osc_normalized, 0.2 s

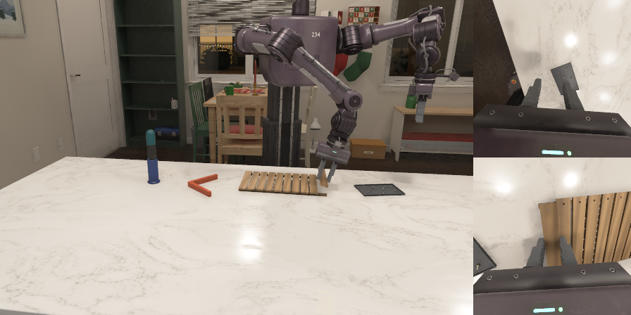R 411 -20 808, -9 -23 -97, -36 -90 24, 26. L 463 296 1021, 1 0 -100, 82 -57 1, 38. Base. Camera 1561 -605 1273, -93 21 -30, 22 98 0

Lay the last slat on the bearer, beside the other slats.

[0.002, -0.013, -0.061, 0.000, 0.000, 0.000, 0.62, 0.000, 0.000, 0.000, 0.000, 0.000, 0.000, 0.32, 0.000, 0.000, 0.000]
